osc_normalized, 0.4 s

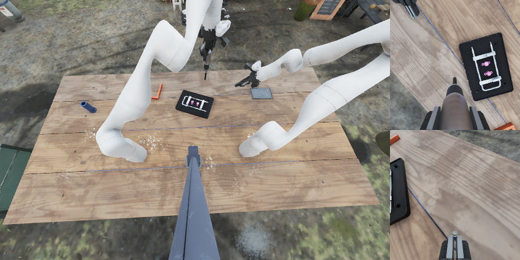R 486 -323 94, 24 58 -77, 71 -65 -27, 2. L 510 -98 303, -1 1 -100, -80 61 1, 34. Camera -104 -3 800, 36 -2 -93, -5 -100 0

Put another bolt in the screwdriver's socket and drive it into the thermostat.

[0.028, 0.547, 0.034, 0.342, -0.434, 0.237, 1.00, -0.001, -0.010, -0.038, 0.000, 0.000, 0.000, 0.99]
